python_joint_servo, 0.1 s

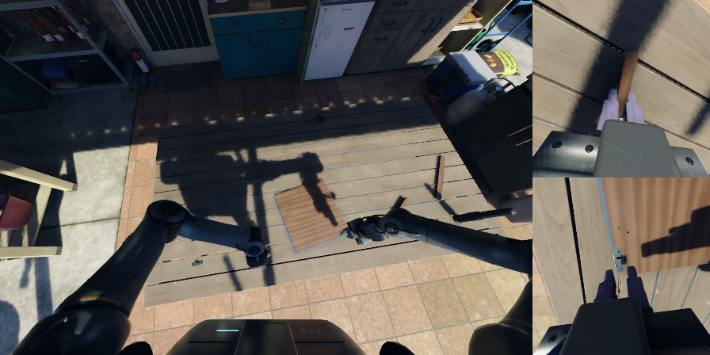R joints 64 67 -122 105 -35 -22 8, 277 -379 91, 1 3 -100, 93 37 2, 20. L joints 48 11 -120 93 -52 -43 15, 181 34 28, 0 0 -100, -45 89 0, 13. Torso joints 677. Base. Head 0 69. Camera 216 0 944, 36 0 -93, 0 -100 0
right.servo_j([1.115, 1.168, -2.135, 1.841, -0.604, -0.379, 0.139])
right.gripper.move(0.020)
left.servo_j([0.837, 0.191, -2.092, 1.619, -0.911, -0.744, 0.259])
left.gripper.move(0.013)
torso.move(0.677)
base.move(0.000, 0.000, 0.000)
head.move(0.001, 1.200)

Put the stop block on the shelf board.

right.servo_j([1.113, 1.189, -2.135, 1.880, -0.510, -0.335, -0.048])
right.gripper.move(0.044)
left.servo_j([0.885, 0.238, -2.058, 1.723, -0.913, -0.734, 0.257])
left.gripper.move(0.000)
